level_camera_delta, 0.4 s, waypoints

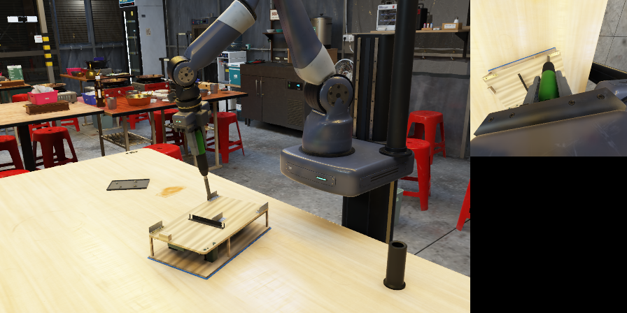R -111 326 1173, 13 97 19, 53 -23 82, 30. Base. Camera 1332, -1 29 96, 100 3 0

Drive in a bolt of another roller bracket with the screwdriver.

R500500500500500500470 B500500500
